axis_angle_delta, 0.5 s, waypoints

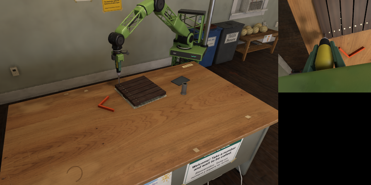R 996 -276 177, 0 0 -100, 51 86 -1, 33. Base. Camera 2145 478 876, -74 -37 -56, -44 90 -1

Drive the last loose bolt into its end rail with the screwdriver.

position: 0.0 0.1 -0.7; rotation: -0.26 -0.94 -0.21 0.1; gripper: 0.0
